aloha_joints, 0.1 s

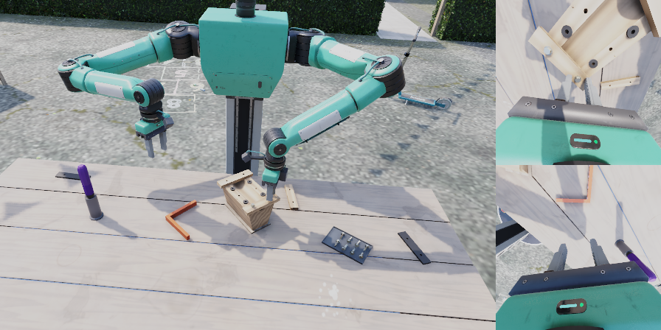R joints 69 57 -72 123 -99 96 3, 479 -253 1012, 0 1 -100, 87 -50 0, 46. L joints 98 31 -124 107 -92 60 151, 532 140 902, 0 0 -100, -97 23 0, 26. Torso joints 701. Base. Camera 1412 95 1659, -81 -4 -59, -7 100 4
[1.708, 0.543, -2.156, 1.860, -1.610, 1.041, 2.632, 0.24, 1.207, 0.993, -1.253, 2.142, -1.731, 1.674, 0.059, 0.42, 0.701, 0.000, 0.000, 0.000]

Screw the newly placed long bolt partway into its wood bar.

[1.700, 0.541, -2.152, 1.855, -1.614, 1.043, 2.833, 0.24, 1.203, 0.993, -1.256, 2.140, -1.737, 1.669, 0.057, 0.42, 0.703, 0.000, 0.000, 0.000]
